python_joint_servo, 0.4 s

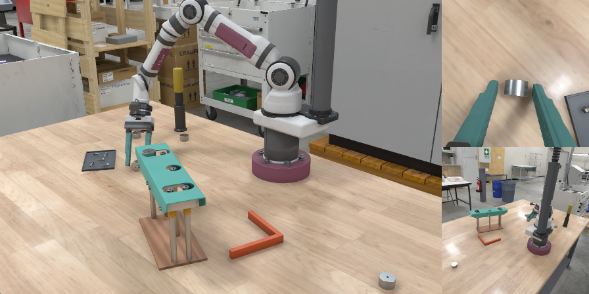R joints 62 52 94 26 57 31, 298 -302 25, 38 33 -86, 65 -76 -1, 44. Camera 1021 874 600, -62 -69 -36, -74 67 -2
arm.servo_j([1.081, 0.905, 1.648, 0.447, 0.991, 0.550])
arm.gripper.move(0.044)

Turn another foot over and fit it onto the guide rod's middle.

arm.servo_j([0.762, 0.803, 1.693, -0.214, 0.761, 1.500])
